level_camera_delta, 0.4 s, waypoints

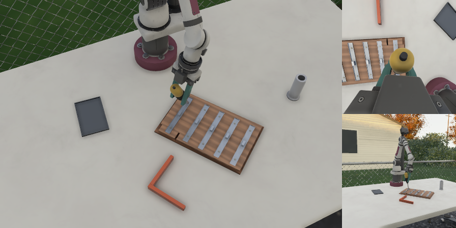R 25 943 702, -19 98 -11, -77 -8 63, 33. Camera 1071, 0 83 56, 100 0 0

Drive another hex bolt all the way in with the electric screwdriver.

R497503497503499498467
